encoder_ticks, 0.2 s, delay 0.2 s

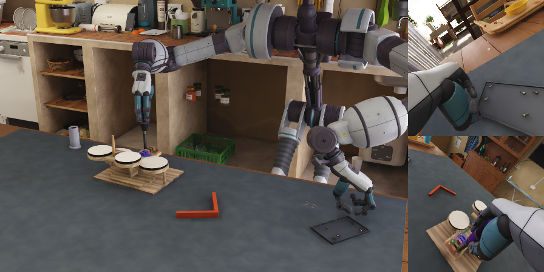R joints 19 69 18 120 74 -65 3, 605 -461 963, 7 4 -100, 94 35 8, 24, tips 23 36 153, 34 79 154, 9 82 154. L joints 110 49 -105 107 60 -106 157, 661 326 786, 3 3 -100, 8 -100 -3, 0, tips 24 -45 133, 27 -72 136, 9 -54 93. Torso joints 419. Base. Camera 2017 472 1547, -84 -41 -37, -44 90 0
2268,2833,2254,3416,2889,1303,2082,24,23,36,153,34,79,154,9,82,154,3295,2604,851,3266,2732,847,3834,0,24,-45,133,27,-72,136,9,-54,93,419,0,0,2048

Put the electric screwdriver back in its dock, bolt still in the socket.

2274,2835,2247,3414,2889,1306,2083,10,24,62,144,32,71,152,9,65,147,3295,2604,851,3266,2732,847,3835,0,24,-45,133,27,-71,136,9,-54,93,419,0,0,2048
